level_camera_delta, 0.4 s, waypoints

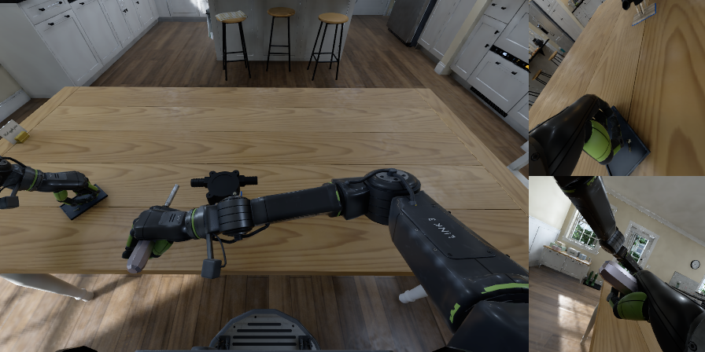R -258 437 161, -64 74 -21, -77 -63 11, 0, tips 35 65 102, 20 39 67, 5 39 67, -10 33 62, -22 32 59. L -562 578 374, -4 100 -3, -78 -5 -63, 0, tips 18 -41 105, 19 -54 107, 7 -45 63, -10 -43 56, -22 -42 51. Base. Head 0 50. Camera 586, 0 77 64, 100 0 0

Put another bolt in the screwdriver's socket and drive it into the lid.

R500499500500500500500t500503498i500505490m500507488r499511492l500508491 L508475508506515501500t504484489i504517486m500500500r500500500l501500500 B500500500
